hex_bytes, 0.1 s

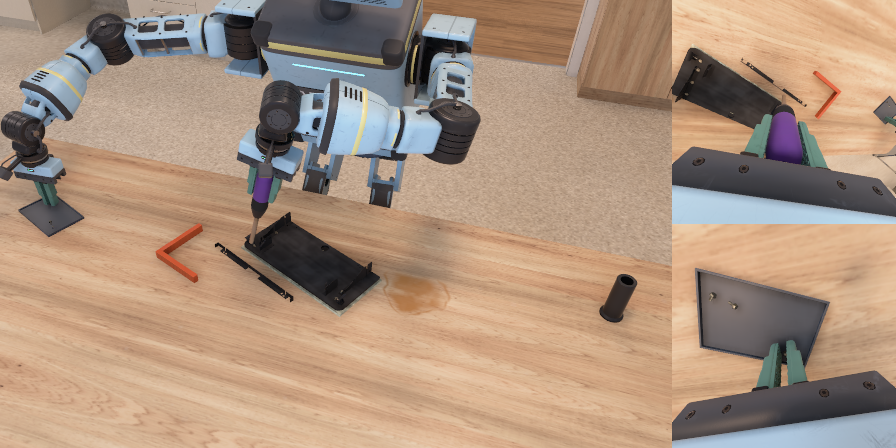R -716 926 1175, 1 100 -1, -97 1 25, 9. L -135 698 920, -23 97 11, -92 -25 29, 34. Base. Camera 942, 1 65 76, 100 -1 0

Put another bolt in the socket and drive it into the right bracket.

801800807800800800E95800800800800800800C52800800800
